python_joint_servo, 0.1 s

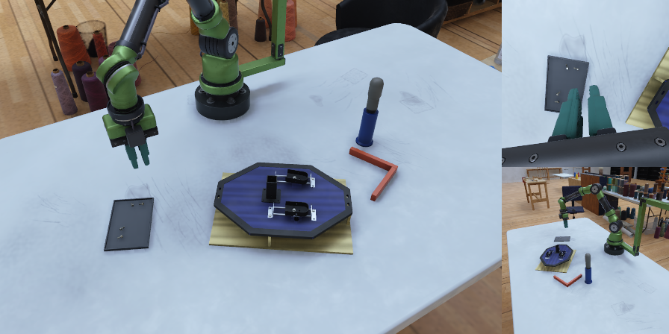R joints 55 28 10 88 -30 80 -62, 292 -342 151, -6 1 -100, 8 100 1, 14. Camera 1015 -469 768, -64 36 -68, 49 87 -1
arm.servo_j([0.968, 0.492, 0.171, 1.531, -0.526, 1.395, -1.090])
arm.gripper.move(0.014)

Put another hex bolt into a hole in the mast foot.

arm.servo_j([0.953, 0.529, 0.017, 1.521, -0.309, 1.244, -1.122])
